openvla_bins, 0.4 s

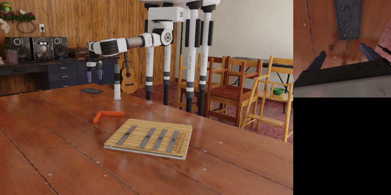R -359 -130 1685, -1 97 26, 42 -23 88, 109. Base. Camera 439, 2 -96 -27

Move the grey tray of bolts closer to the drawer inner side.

129 122 144 127 145 133 252 128 128 128
